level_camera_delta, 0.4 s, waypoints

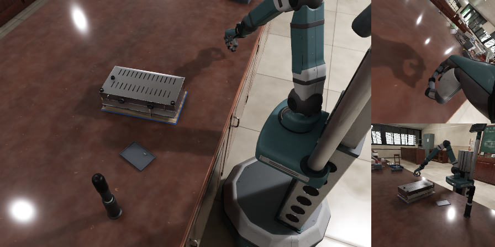R 206 921 1220, 0 100 1, -37 -1 93, 4, tips 18 33 106, 18 59 108, 6 44 69. Base. Camera 944, -1 78 63, 100 1 0

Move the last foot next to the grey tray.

R452501426499483500499t500501500i500498499m500500501 B500500500
